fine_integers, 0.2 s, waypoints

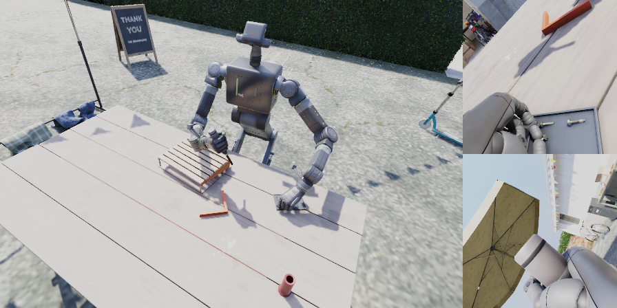R 497 85 325, -42 75 52, 90 41 12, 0, tips 37 65 102, 20 35 72, 6 33 72, -9 29 68, -21 28 67. L 502 399 -3, 5 -4 -100, -84 53 -6, 0, tips 18 -40 104, 19 -54 106, 7 -45 63, -10 -42 56, -22 -42 51. Base. Camera 1292 431 948, -70 -29 -65, -42 90 5
49689,8512,32506,-4843,-9766,-10959,0,3651,6541,10163,1953,3471,7230,590,3342,7212,-852,2869,6836,-2090,2786,6726,50170,39854,-334,-15015,27265,-865,0,1788,-4030,10421,1910,-5399,10587,674,-4464,6270,-1045,-4249,5596,-2176,-4157,5101,0,0,0

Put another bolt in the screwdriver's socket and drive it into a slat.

49692,8563,32564,-4867,-9817,-10946,0,3379,7386,9667,2233,4472,5435,632,4241,5513,-1074,4278,5050,-2180,3878,4728,50008,39889,-810,-15026,27306,-776,0,1799,-4303,10352,2008,-5022,10473,673,-4444,6333,-1075,-4267,5556,-2132,-4154,5103,-6,2,-1
